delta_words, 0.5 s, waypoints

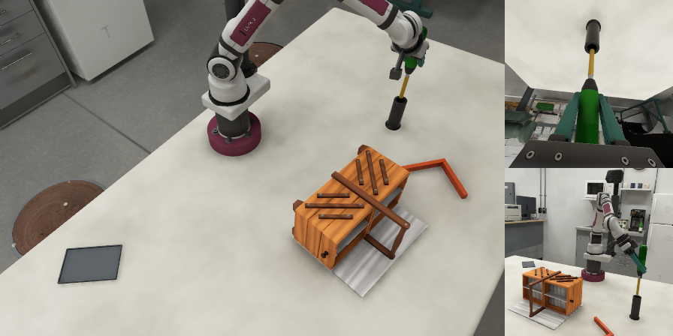R 404 680 909, 40 75 53, -80 0 60, 32. Camera 921, -5 78 63, 100 6 0

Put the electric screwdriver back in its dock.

R right 2 down 15 close 32
